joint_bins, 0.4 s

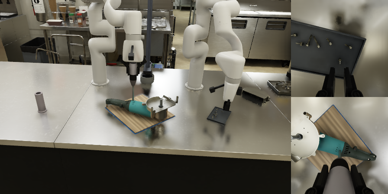R joints 11 -11 26 126 -2 55 39, 427 -59 251, 18 1 -98, 0 -100 -1, 38. L joints -35 -1 14 153 1 28 -128, 388 460 50, 0 0 -100, -96 27 0, 15. Camera 1468 48 674, -88 -3 -48, -5 100 3

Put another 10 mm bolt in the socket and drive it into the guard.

128 125 127 122 129 136 126 0 128 128 128 128 128 128 128 43
